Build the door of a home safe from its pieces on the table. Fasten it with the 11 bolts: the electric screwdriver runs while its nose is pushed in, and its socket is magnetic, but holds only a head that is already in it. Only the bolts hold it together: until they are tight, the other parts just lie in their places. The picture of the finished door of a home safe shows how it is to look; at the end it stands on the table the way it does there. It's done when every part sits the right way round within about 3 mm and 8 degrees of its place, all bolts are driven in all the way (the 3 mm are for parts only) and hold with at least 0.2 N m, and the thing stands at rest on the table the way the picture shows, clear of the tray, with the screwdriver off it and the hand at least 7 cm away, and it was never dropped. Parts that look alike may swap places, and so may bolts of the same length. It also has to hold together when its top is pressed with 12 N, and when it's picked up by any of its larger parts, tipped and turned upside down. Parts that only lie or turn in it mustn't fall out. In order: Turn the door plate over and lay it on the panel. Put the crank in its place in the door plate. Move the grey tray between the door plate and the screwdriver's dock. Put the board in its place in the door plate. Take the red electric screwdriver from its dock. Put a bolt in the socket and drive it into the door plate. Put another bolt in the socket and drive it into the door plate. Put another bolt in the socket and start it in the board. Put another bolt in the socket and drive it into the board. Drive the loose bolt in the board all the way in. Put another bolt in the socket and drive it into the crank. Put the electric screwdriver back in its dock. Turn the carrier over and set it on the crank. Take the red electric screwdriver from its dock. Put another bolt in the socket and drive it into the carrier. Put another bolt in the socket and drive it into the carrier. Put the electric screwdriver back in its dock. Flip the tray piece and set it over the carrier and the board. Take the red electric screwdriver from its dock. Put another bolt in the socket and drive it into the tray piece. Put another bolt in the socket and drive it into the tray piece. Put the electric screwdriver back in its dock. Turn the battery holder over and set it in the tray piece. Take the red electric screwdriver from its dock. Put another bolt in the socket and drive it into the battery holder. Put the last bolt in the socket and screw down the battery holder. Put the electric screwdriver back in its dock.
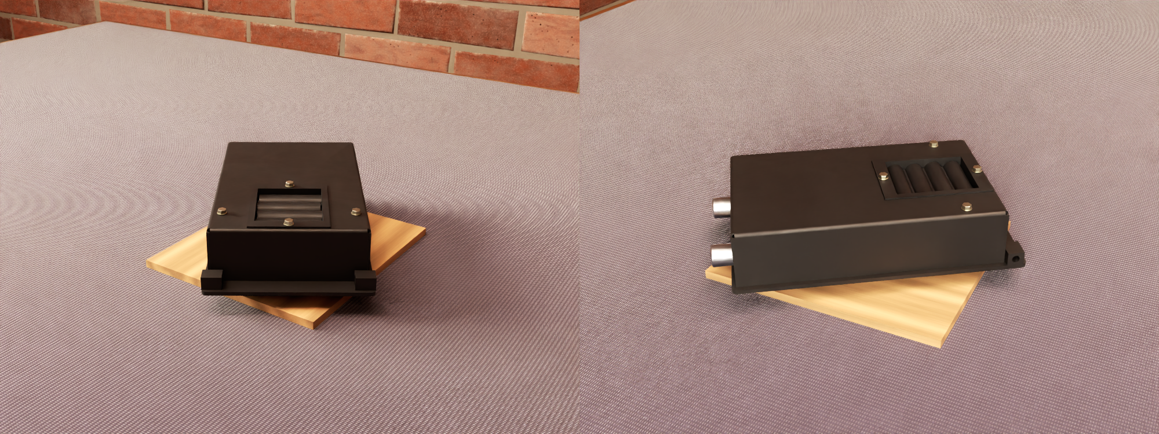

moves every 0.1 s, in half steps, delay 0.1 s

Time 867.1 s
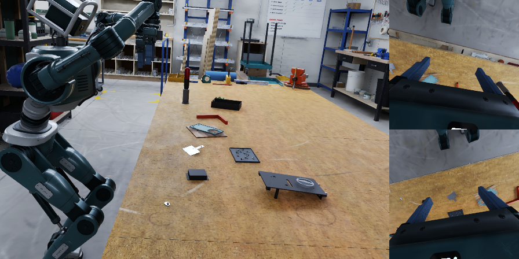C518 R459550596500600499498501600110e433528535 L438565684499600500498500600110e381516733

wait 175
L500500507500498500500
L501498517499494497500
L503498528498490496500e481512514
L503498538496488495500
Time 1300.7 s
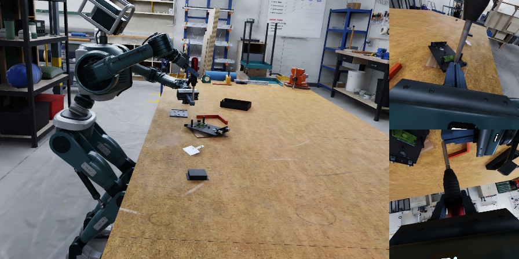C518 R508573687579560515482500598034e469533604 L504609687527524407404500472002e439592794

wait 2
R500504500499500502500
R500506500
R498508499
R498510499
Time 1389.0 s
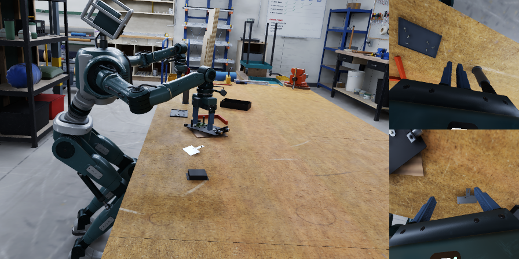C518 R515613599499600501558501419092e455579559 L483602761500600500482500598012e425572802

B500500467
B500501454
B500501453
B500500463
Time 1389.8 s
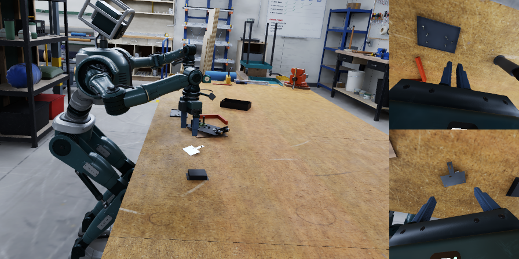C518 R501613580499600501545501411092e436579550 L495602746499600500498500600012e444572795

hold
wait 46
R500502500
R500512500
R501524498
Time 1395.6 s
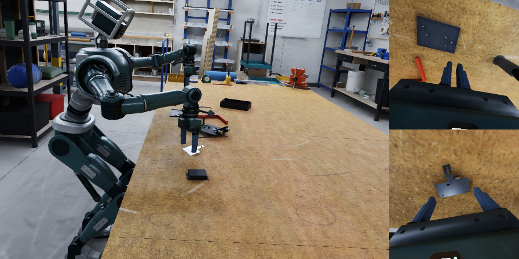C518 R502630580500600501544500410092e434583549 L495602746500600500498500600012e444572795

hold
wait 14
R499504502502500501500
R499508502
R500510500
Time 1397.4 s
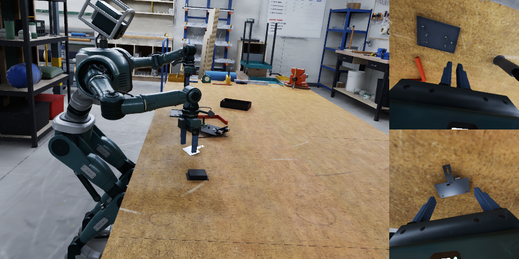C518 R502631580500600501544501410092e434584549 L495602746500600500498500600012e444572795

R500508500
R499508502
R499508502
R500508500
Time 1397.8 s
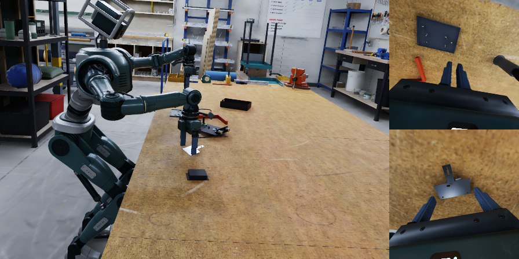C518 R502633580500600501544501410092e434584549 L495602746500600500498500600012e444572795

R498508499
R498508499
R498508499
R500508500
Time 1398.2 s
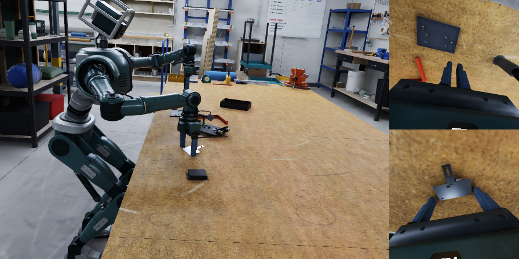C518 R501635580500600501544501410092e433585549 L495602746500600500498500600012e444572795

R500500500
hold
hold
hold
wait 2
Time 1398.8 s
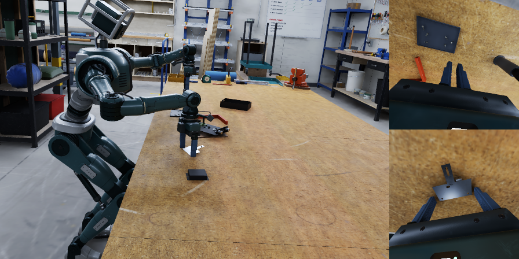C518 R501635580500600501544501410092e433585549 L495602746500600500498500600012e444572795

hold
R500500500500498500492
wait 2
R500500500502500501492
hold
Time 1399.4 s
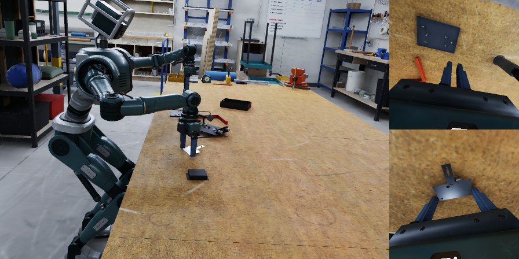C518 R501635580500600501545501411080e433585549 L495602746500600500498500600012e444572795

R500500500500500500492
hold
hold
hold
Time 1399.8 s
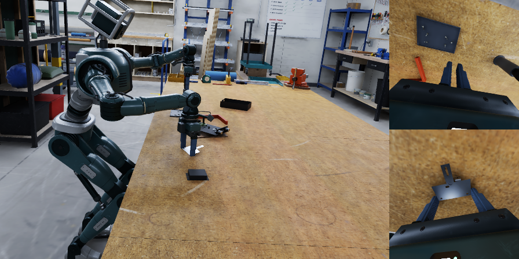C518 R501635580499600502545502411078e433585549 L495602746500600500498500600012e444572795

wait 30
R500494500
R500484500
R501470506503502499500
R501458510504502501500
R499452526511502502500 L500490500
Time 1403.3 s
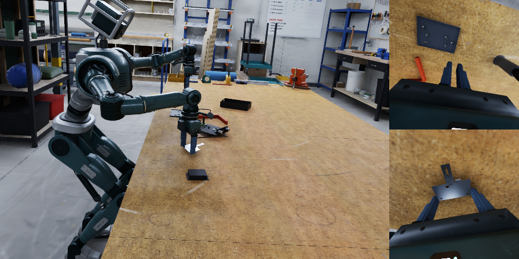C518 R501631580499600502545502411078e433584549 L495602746500600500498500600012e444572795

R496450545519504503500 L500478500e500476500
R493450572530510506500e514498507 L499458497e498458499
R488454598541512508500 L499438497497500501540e499446497
R487458609547512512500 L502432487487500501540e498450496
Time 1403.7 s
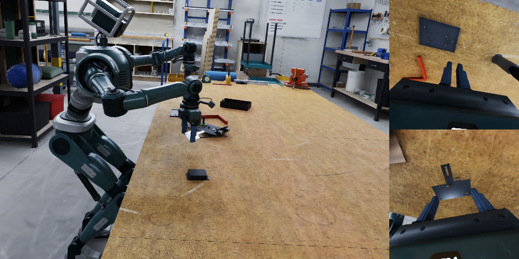C518 R501620590498599516541516410078e436581550 L495597745500600499498501600012e444567795

R489452610550514512500 L502436468474500502540e496460495
R490456609549514513500 L505458448456500505540
R492456605548512515500 L508476433441500506540
R493454604546510514500 L509486425432500508540
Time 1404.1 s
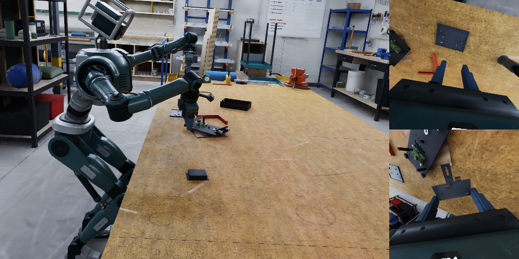C518 R498611614493586550529550418078e439586552 L496584739498598480497520598042e444560794

R491456600545510515500e513516513 L508490419430498508540
R491454604547510517500 L509490417427498509532
R490452609548510518500 L508488419425500508500
R491452612550508519500 L510488420425500508500
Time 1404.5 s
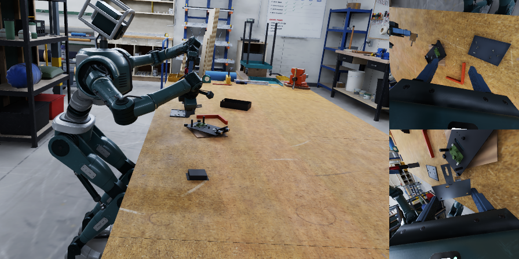C518 R496600640488559580514580442078e444592557 L498581719492570429494571570082e443571796

R490452609550506519500 L510488423428500507500
R492452605547506519500 L509490429430498508500
R492454598544506520500 L508494438432498508500
R492458588541504518500 L507504447446498505500
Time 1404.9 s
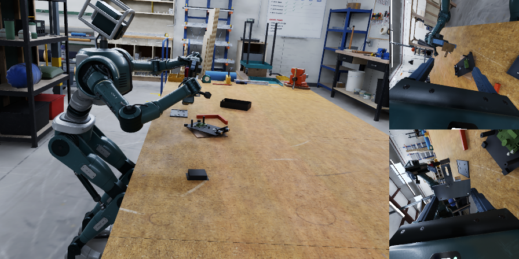C518 R494590661486530594500595470078e448599563 L500579705490529405489595530092e443582795

R495462573536502514500 L503514452463500504500
R497470555528502512500 L499516454477500502500
R499480538519502508500 L497512457
R498488521509500504500 L493506460
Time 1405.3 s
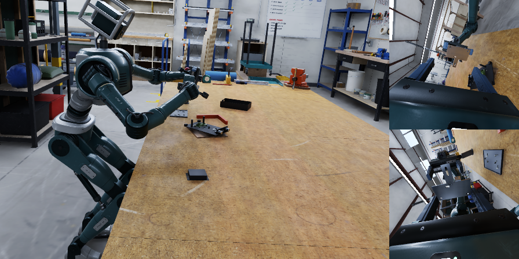C518 R493582678486501599487599498078e452609574 L501581693490498401486599499092e446596789

L495502461
L499500468e515496488
L500498478
L499500490
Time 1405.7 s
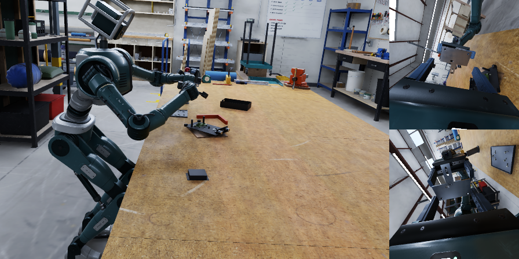C518 R493581680486498599486599500078e452609574 L500582686490498401486599500092e448597787

L499500497
hold
hold
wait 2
B500500497
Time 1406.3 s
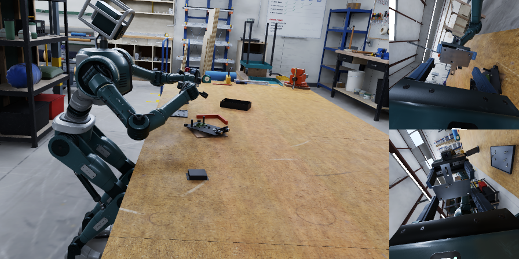C518 R493581680486498599486599500078e452609574 L500581684490498401486599500092e449596786

B500499486
B500497469
B500495458
B500495458
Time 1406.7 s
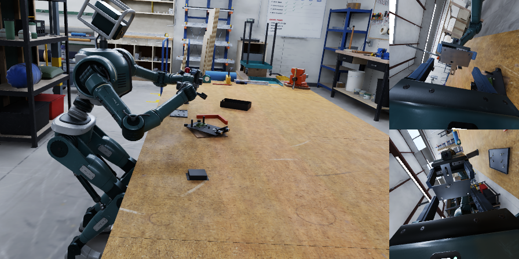C518 R493581670494498600486599501078e444609568 L500581674482498402486599501092e457596780

B500497469
B500499485
B500498485
B501497471
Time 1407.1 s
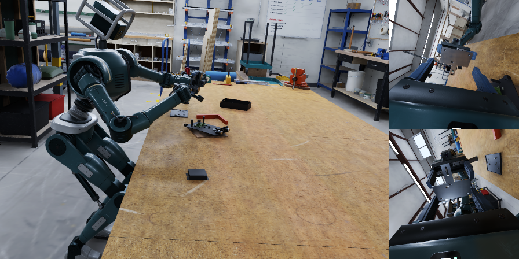C518 R492581663500498600486599502078e438609564 L500581666476498403486599502092e464596774

B501496458
B501495458
B500496470
hold
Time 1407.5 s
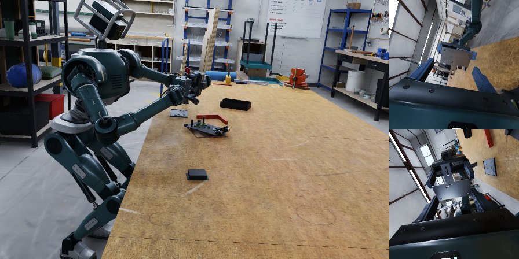C518 R490581649511498599487599504078e426609558 L499581651465498406487599503092e474596764

hold
hold
hold
hold
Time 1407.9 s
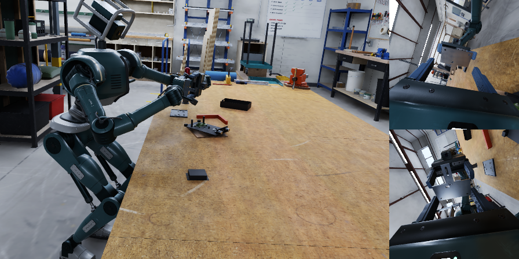C518 R490581648512498599487599504078e423609557 L498581650464498407487599503092e476596762

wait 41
L498502496499500502500
L496504492
L494504491499500502500
L497502491
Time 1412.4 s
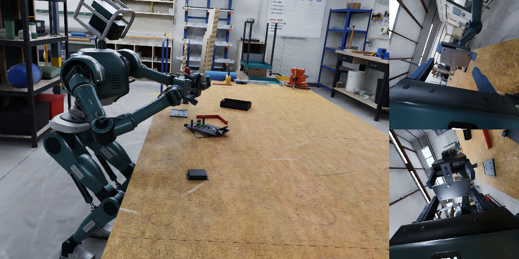C518 R490581648512498599487599504078e423609557 L498582649464498407486599503092e476597761

L498500492
L498498492
L497500491
L497500491
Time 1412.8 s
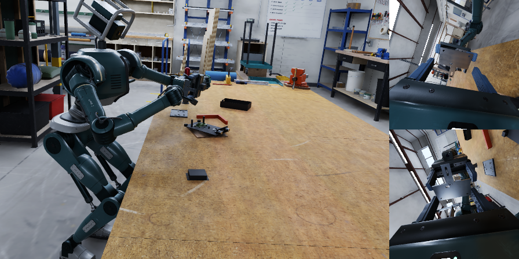C518 R490581648512498599487599504078e423609557 L497582647464497407486599503092e476597760

L495500489
L495500489
L495500489
L497500491
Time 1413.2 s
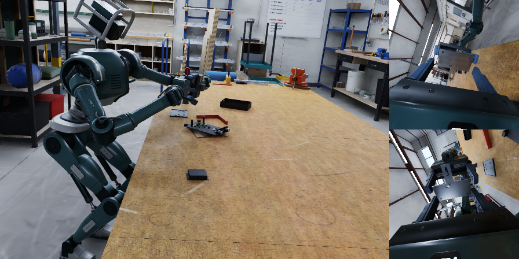C518 R490581648512498599487599504078e423609557 L496582645464497407486599503092e477598759

hold
L498500499
hold
L500500500
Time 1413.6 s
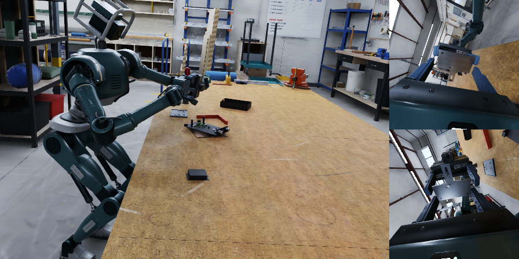C518 R490581648512498599487599504078e423609557 L496582644464497407486599503092e477598758

hold
L500500500499500502493
hold
L500500500500500500493
L500500500500500500493
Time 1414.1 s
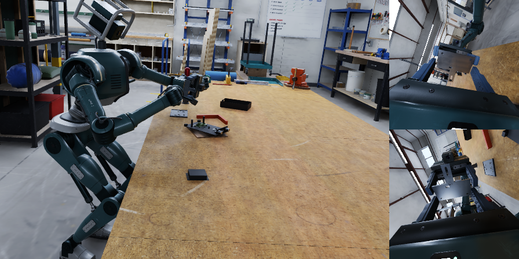C518 R490581648512498599487599504078e423609557 L496582644464497407485599502085e477598758

L500500500500500500493
hold
L500500500500500500493
hold
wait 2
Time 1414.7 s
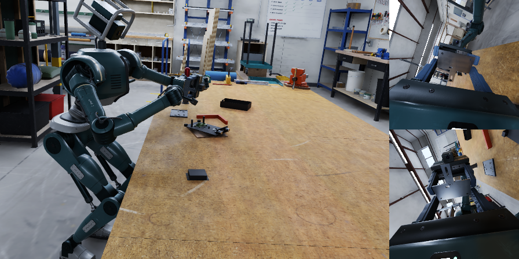C518 R490581648512498599487599504078e423609557 L496582644464497407485599502077e477598758

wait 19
R500500500500500500515
hold
hold
hold
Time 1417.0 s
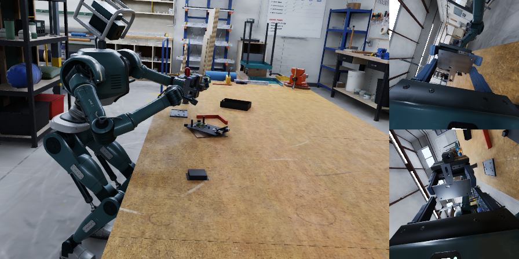C518 R490581648512498599487599504093e423609557 L496582644464497407485599502077e477598758

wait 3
R498500499
R498500496
R498500489
R499500480
R497500465 L501500506
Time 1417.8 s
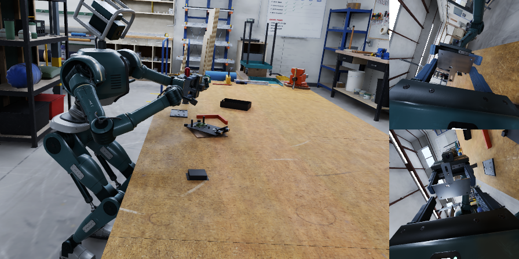C518 R489581646512498599487599504093e422609556 L496582644464497407485599502077e477598758

R495500453499500497500 L505500511502500501500
R494502451494500491500 L511504517508500506500
R494506451488498482500 L517508521514500512500
R494508455481498471500 L521516516527498520500
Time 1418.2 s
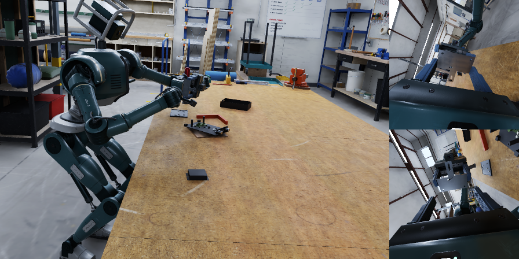C518 R489581637512499599490599502093e418608553 L497582646464498407483598505077e477597760

R493512464473496461500 L523522508539496531500
R491516467466492451500 L526526501548492539500
R492518468463488444500 L526530493553488543500e522434488
R493518467461486440500 L526530491556484542500
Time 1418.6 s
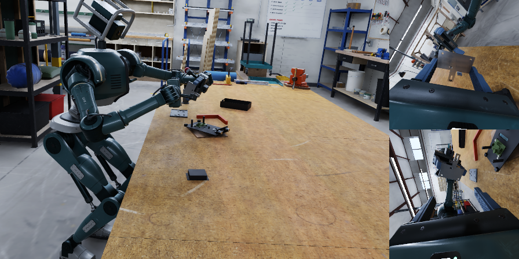C518 R487583629511515598519597483093e416604550 L502587648465516408462588529077e479588761

R493518467461482443500 L524528492556480542500
R492516466462478446500 L526528493556476542500
R493516467462476448500 L528530494556472539500
R493516464461472450500 L529530496552468537500
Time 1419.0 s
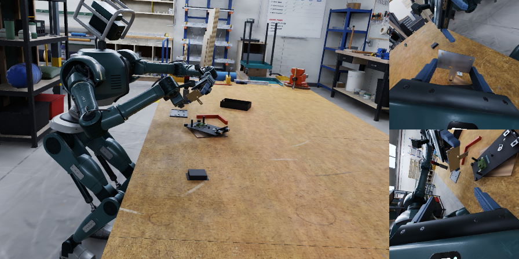C518 R485587621510538592560571464093e417600548 L507593646468543415432552552077e483574755

R492516461461468450500 L529528496553464535500
R493518460463464451500 L529528496553460533500
R492518461462460453500 L529528496551456529500e507442450
R491516463464458457500 L528528497550454526500
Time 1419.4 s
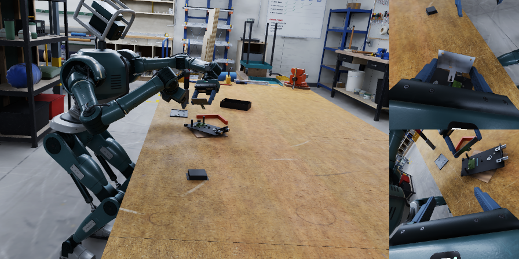C518 R484591613508560580589532467093e418596547 L514599645474566430411511543077e486563746

R491516463464458460500 L528526497548450525500
R491516463465454462500 L528526497546448521500
R491514463463450466500 L530526498547446517500
R492514461463448468500e501464491 L527524499544446513500
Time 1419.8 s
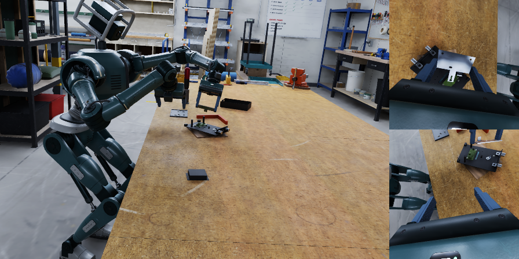C518 R482595605506577563600496495093e419593546 L520605645482584450402483507077e487552733

R493514460465446470500e491454484 L526522498539446509500
R492512458464444474500e492456487 L527522499537444505500
R492512461467444478500e493456488 L530524498539442502500
R492512461467442481500e491454489 L528526497537442498500
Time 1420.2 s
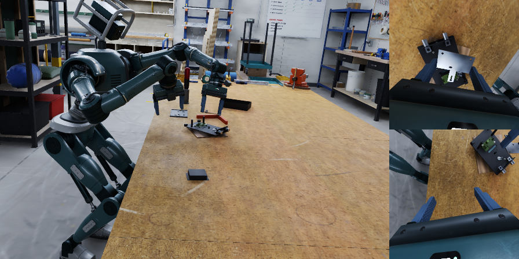C518 R480598595503592540587478544093e418582543 L527611644492597476413482455077e485547714

R492510458467440485500e493458493 L526526498534446496500
R492510458467438488500e493454493 L520528499525456495500e493524445
R492514458468438491500e492460494 L513534499518468495500
R493510464470444494500e495468497 L509532501509484497500e501526481
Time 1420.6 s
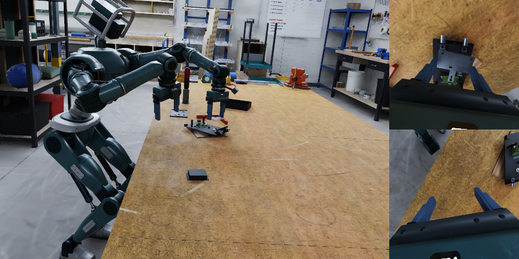C518 R478601586501599517556485582093e416573542 L532618644500600497435497424077e484550701

R494506472475452498500 L504526501504494498500
R497506479483466501500e498482499 L499524502e505526503
R499502487490478501500 L501510498
R497500493496490499500e496486499 L500506500
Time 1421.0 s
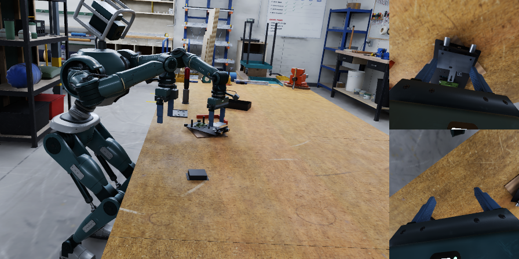C518 R477602580499600502528499596093e416569542 L533622644501600500439500421077e484554700

hold
R500500500
hold
hold
